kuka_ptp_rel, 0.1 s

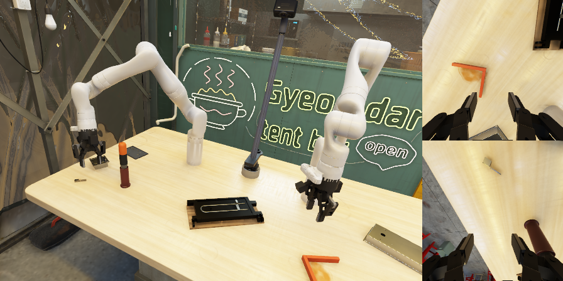R joints -25 41 25 84 -39 64 -40, 536 -596 905, 21 23 -95, -96 25 -15, 64. L joints -13 15 -15 111 5 54 49, 420 330 960, 0 0 -100, -81 -59 0, 54. Camera 1173 251 1484, -83 -36 -42, -43 90 8

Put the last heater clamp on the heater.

R: PTP_REL {A1 -1.87, A2 2.77, A3 0.49, A4 -2.27, A5 -1.39, A6 0.97, A7 -2.82}
